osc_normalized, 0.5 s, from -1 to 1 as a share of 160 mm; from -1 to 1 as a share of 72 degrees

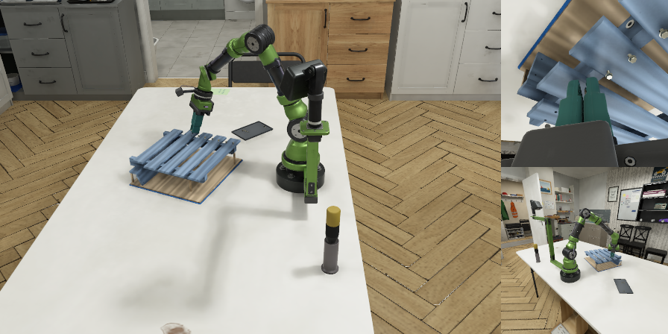R 393 -163 116, 27 15 -95, -49 87 0, 6. Camera 27 1501 971, 8 -85 -52, -100 -8 -3

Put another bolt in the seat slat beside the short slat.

[0.029, 0.016, -0.041, 0.000, 0.000, 0.000, 1.00]
